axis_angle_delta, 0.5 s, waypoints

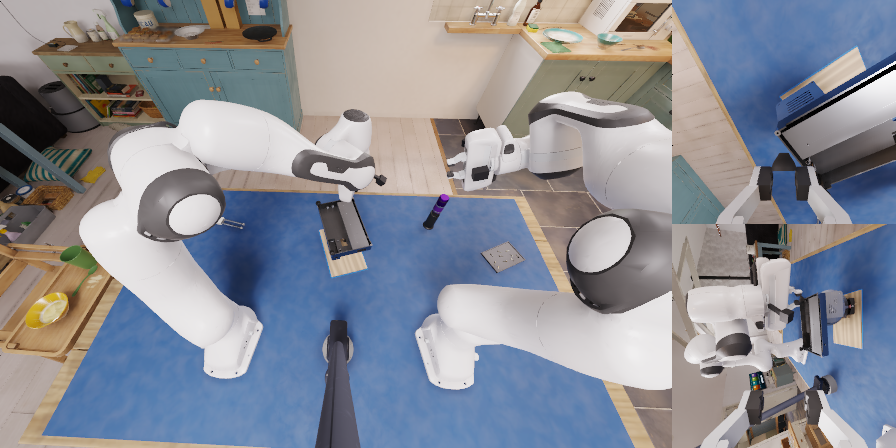R 443 -314 411, -1 94 -35, -1 -35 -94, 34. L 492 -37 266, 3 -3 -100, -96 29 -4, 19. Camera -89 3 901, 55 2 -83, 4 -100 0

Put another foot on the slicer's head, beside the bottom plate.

right position: 0.0 0.0 0.0; rotation: -0.83 0.36 -0.43 0.7
left position: 0.8 -0.2 -1.8; rotation: 0.97 -0.23 -0.01 21.9; gripper: 1.4
